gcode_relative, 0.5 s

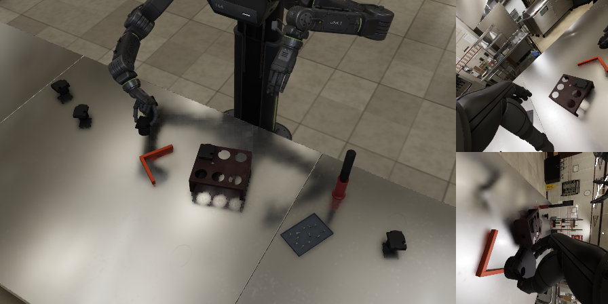R 616 -86 160, 61 20 -77, -31 95 0, 45, tips 13 11 104, 20 68 105, 6 68 105, -9 36 47, -18 35 42. L 426 326 375, -1 0 -100, -100 0 1, 81, tips 13 10 103, 18 -89 104, 3 -90 105, -11 -90 102, -24 -88 86. Base. Camera 1447 741 1326, -56 -33 -76, -50 87 0

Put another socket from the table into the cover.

T1 G91 G1 X0.0 Y-0.8 Z-0.1 A0.2 B0.0 C0.0 S30.1
T2 G91 G1 X0.0 Y-1.0 Z0.3 A0.2 B0.0 C0.0 S80.6
M100 (base) 0.0 58.6 0.0
